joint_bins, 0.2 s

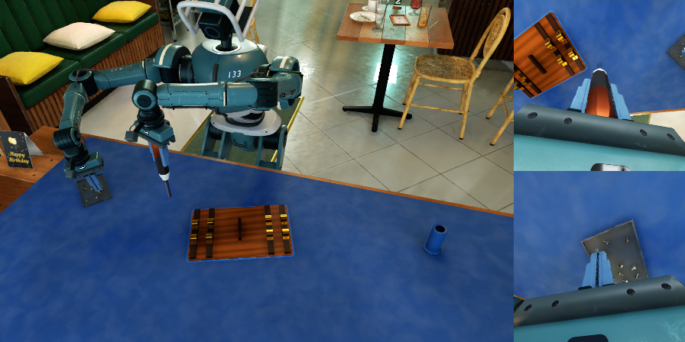R joints 88 60 -95 90 -82 83 -7, 475 -328 802, -7 14 -99, 58 -80 -16, 2. L joints 112 3 -95 69 -68 94 46, 480 -37 991, 0 0 -100, -34 -94 0, 30. Torso joints 279. Base. Camera 1201 519 1663, -72 -26 -64, -32 95 -3

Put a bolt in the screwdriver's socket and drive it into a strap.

113 124 143 123 160 112 80 0 128 128 128 128 128 128 128 0 128 128 128 128
